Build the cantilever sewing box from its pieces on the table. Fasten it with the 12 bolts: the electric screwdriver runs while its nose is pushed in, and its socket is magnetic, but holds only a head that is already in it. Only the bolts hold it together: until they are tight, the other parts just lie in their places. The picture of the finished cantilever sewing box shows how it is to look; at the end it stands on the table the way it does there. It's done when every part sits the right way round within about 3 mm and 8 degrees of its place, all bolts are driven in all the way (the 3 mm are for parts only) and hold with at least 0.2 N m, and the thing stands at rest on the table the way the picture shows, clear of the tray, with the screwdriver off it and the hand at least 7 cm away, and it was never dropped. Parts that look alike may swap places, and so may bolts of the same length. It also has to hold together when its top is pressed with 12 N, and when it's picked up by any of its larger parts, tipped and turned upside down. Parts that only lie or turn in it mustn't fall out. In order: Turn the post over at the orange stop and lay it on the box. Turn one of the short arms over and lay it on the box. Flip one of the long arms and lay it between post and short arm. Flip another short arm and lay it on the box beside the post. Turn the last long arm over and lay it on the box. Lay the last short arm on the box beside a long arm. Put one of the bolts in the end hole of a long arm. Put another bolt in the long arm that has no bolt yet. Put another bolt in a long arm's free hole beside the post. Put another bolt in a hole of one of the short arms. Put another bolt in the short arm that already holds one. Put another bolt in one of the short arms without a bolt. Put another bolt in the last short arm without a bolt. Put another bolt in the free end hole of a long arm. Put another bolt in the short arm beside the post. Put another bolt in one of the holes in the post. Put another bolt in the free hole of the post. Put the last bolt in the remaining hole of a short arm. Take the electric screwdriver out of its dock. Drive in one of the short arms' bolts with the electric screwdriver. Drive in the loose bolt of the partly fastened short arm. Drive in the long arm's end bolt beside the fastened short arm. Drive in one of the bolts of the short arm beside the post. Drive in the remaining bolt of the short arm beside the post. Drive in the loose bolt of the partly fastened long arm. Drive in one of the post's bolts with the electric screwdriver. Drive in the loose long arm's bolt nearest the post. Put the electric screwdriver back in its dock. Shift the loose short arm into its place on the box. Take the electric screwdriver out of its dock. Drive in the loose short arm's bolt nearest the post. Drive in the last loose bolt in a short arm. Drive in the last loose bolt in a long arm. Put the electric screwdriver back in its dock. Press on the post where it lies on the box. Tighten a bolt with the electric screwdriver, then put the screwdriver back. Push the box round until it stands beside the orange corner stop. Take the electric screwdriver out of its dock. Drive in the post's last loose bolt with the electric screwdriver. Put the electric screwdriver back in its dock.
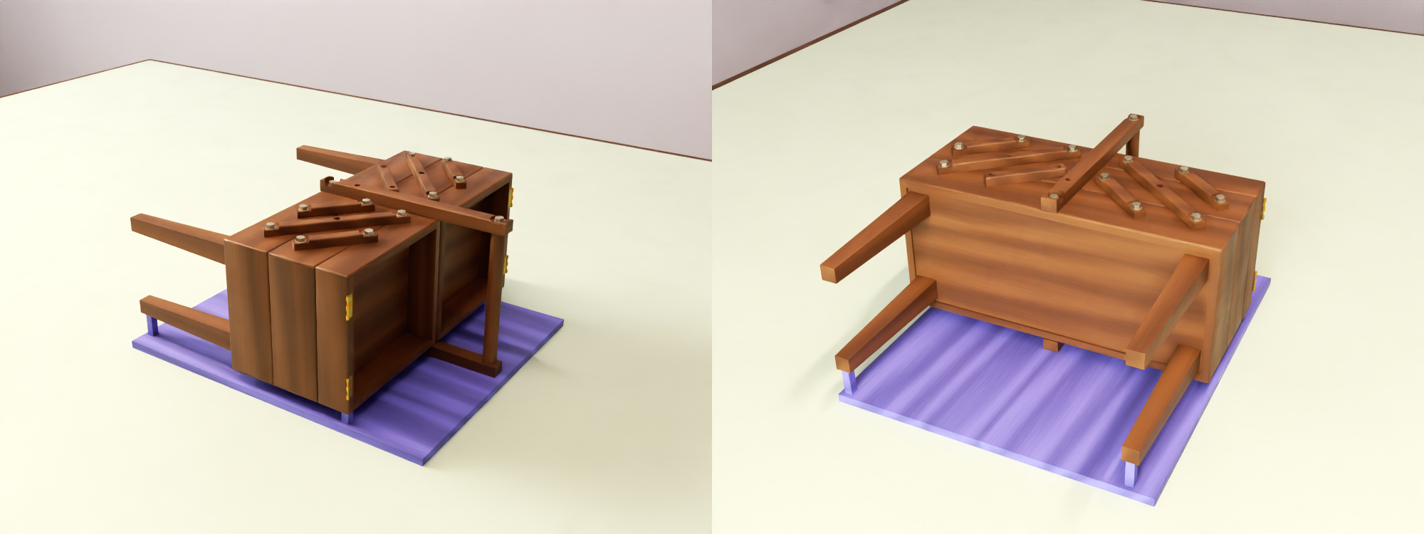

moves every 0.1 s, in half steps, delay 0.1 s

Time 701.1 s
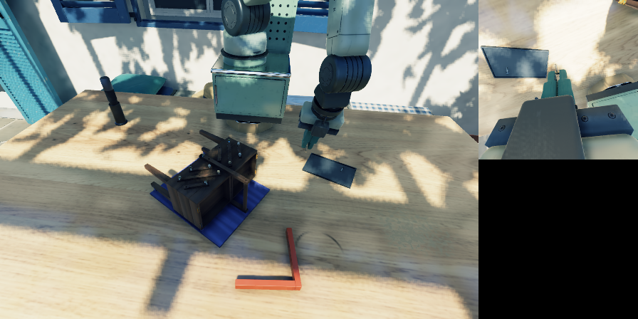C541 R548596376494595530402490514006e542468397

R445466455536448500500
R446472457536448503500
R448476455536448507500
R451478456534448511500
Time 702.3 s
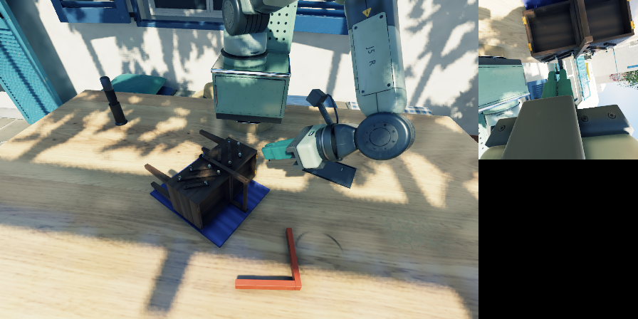C541 R516581349425550543448497414006e544495379

R454514461513450530500
R463520467510458525500
R477522480506472515500
R488516489503482508500
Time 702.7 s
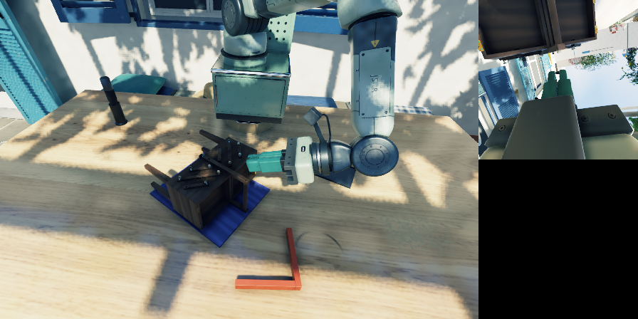C541 R506583341406530519480499402006e551502380

R495510496501492504500
hold
hold
R500500500
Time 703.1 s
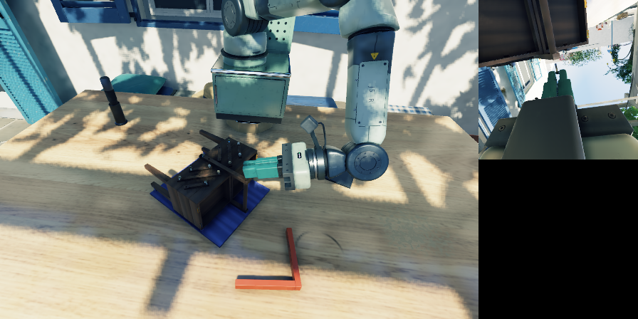C541 R505585339404525512488500401006e553505380

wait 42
R500502500
R500504500
R498506501
R498506501
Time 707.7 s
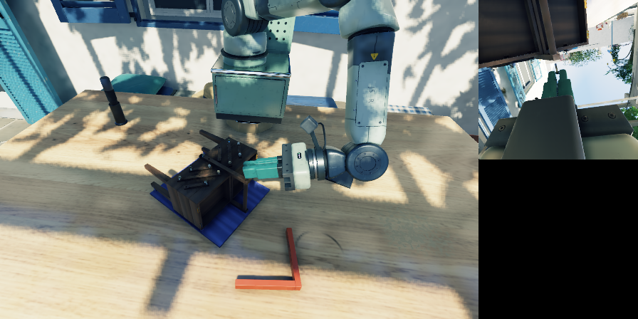C541 R505586339404525512488500401006e553505380

R498506501
R500504500
R500504500
hold
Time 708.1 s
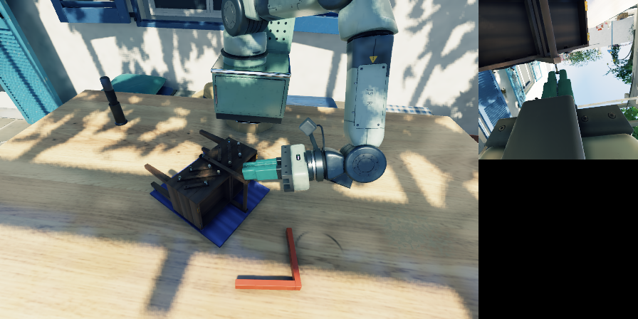C541 R505587340404525512488500401006e553506380

R500504500
hold
R500504500
R500504500
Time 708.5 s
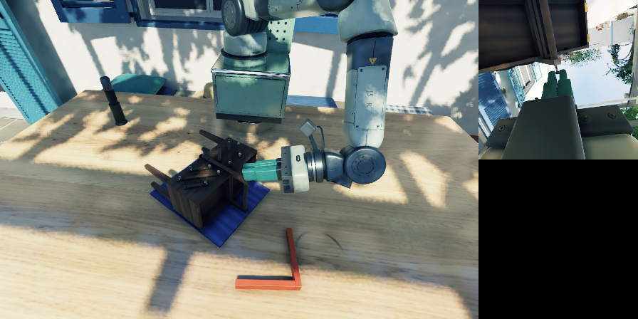C541 R505588339404525512488500401006e553507380

hold
hold
hold
hold
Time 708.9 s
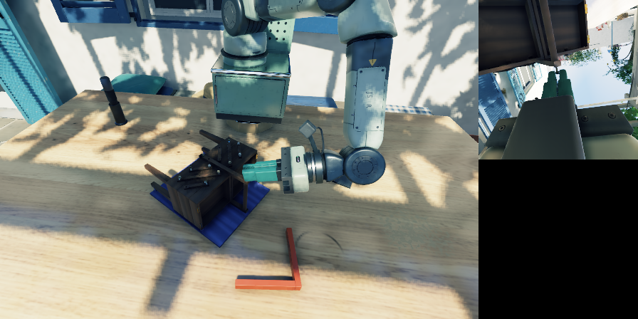C541 R505588339404525512488500401006e553507379

hold
hold
hold
hold
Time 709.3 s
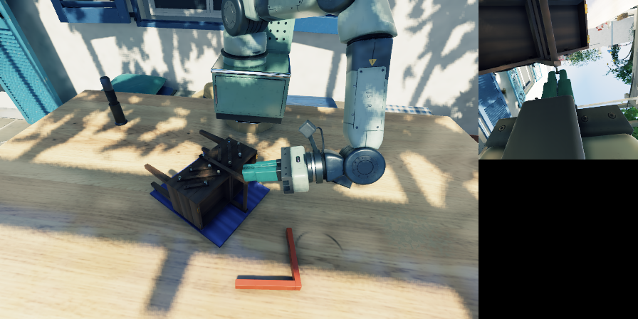C541 R505588339404525512488500401006e553507379

hold
hold
hold
hold
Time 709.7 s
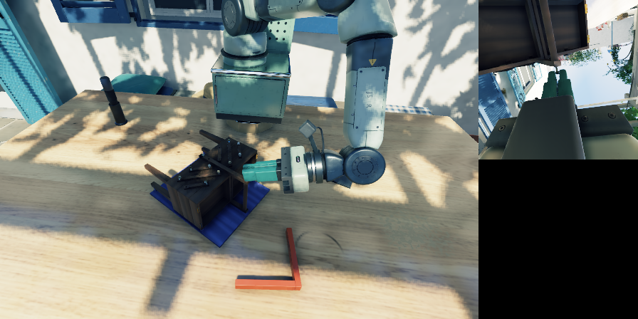C541 R505588339404525512488500401006e553507379

hold
hold
hold
hold
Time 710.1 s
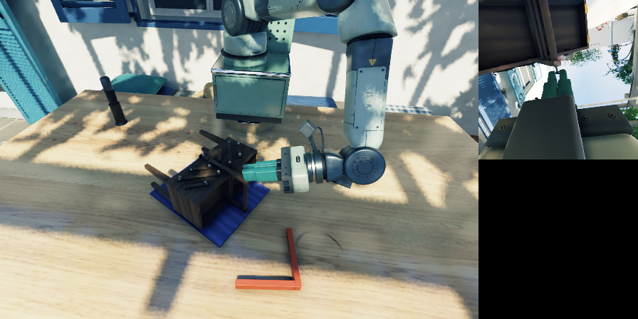C541 R505588339404525512488500401006e553507379

hold
hold
hold
hold
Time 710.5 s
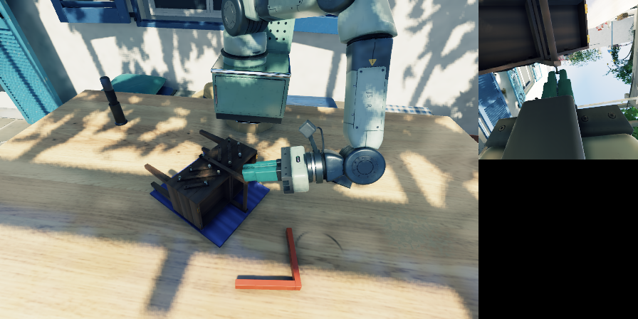C541 R505588339404525512488500401006e553507379

hold
hold
hold
hold
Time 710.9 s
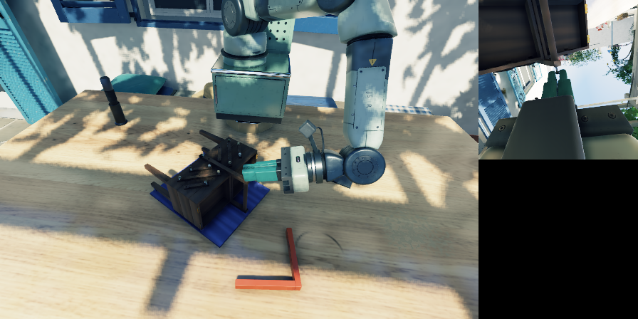C541 R505588339404525512488500401006e553507379

hold
hold
hold
hold
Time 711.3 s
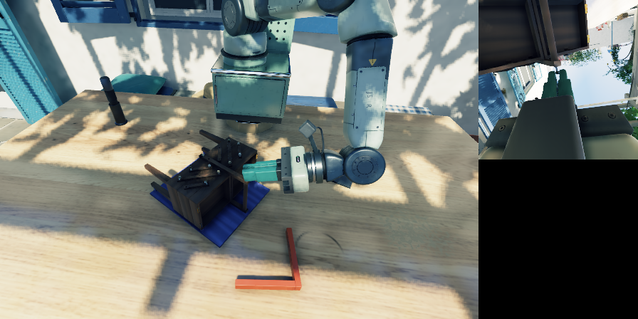C541 R505588339404525512488500401006e553507379

R500502500
hold
R500502500
R500504500
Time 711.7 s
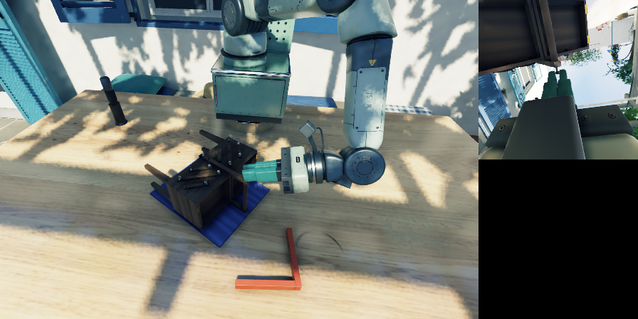C541 R505588339404525512488500401006e553507379

hold
R500504500
R498504501
R498504501498500501514
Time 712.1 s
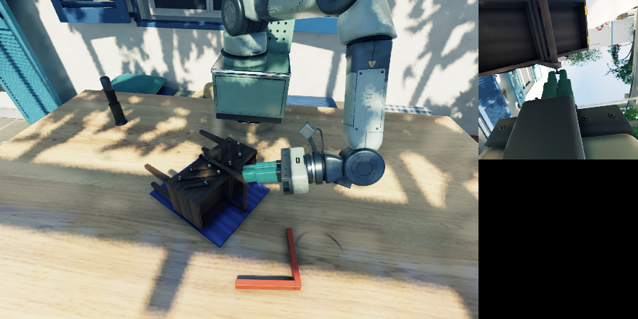C541 R505589339404525512488500401006e553508379

R498502501498500501504
hold
hold
hold
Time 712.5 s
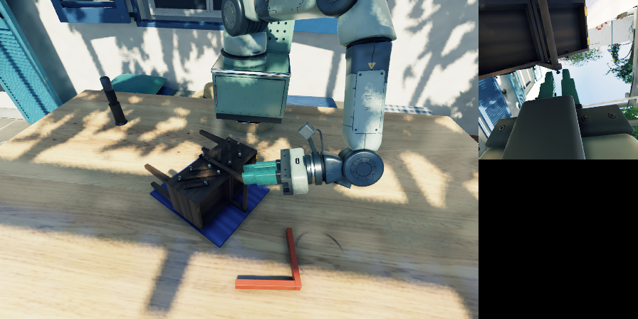C541 R504589340404525511488499401010e553508379

R500498500
R502496499
R502492499
R500488500
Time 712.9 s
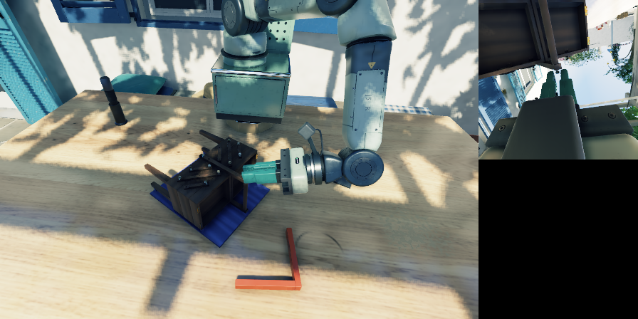C541 R504589340404525512488499401010e553508379

R505486504501504497500
R514486507500510493505
R534490515497524485500
R551494526494538477504
